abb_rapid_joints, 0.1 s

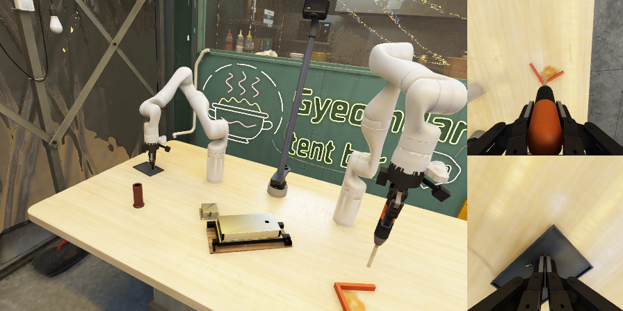R joints 58 -66 104 127 77 65 127, 158 -664 788, 0 0 -100, 81 59 0, 2. L joints 12 16 29 86 -7 80 -68, 470 399 1088, -1 0 -100, 100 -8 -1, 35. Camera 1173 251 1484, -83 -36 -42, -43 90 8
T_ROB_R: MoveAbsJ [58.4,-65.6,104.3,126.6,77.5,64.9,126.9], vmax, fine, tool0;
T_ROB_R: g_MoveTo 1.7;
T_ROB_L: MoveAbsJ [12.4,15.5,29.5,86.3,-7.4,80.5,-67.9], vmax, fine, tool0;
T_ROB_L: g_MoveTo 34.7;

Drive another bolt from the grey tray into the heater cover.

T_ROB_R: MoveAbsJ [58.3,-65.3,103.9,126.7,77.1,65.0,127.1], vmax, fine, tool0;
T_ROB_R: g_MoveTo 0.0;
T_ROB_L: MoveAbsJ [12.4,15.6,29.5,86.0,-7.3,80.7,-68.0], vmax, fine, tool0;
T_ROB_L: g_MoveTo 25.3;
